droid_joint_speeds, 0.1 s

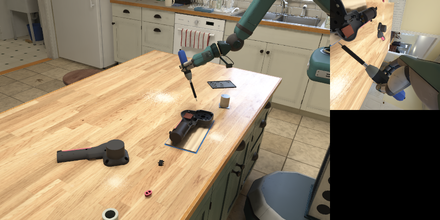R joints -32 43 110 -36 -67, 628 322 217, 81 -15 -57, 19 98 1, 26, tips 16 26 124, 23 68 126, 6 67 125. Torso joints 698. Base. Camera 85 1429 653, 44 -76 -47, -85 -52 4

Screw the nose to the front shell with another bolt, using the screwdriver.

[-0.27, 0.00, 0.60, -1.28, -0.63, 0.88, 0.000, 0.000, 0.000, 0.000, 0.000, 0.000, 0.000, 0.000, 0.000, 0.000, 0.000, 0.000, 0.00]
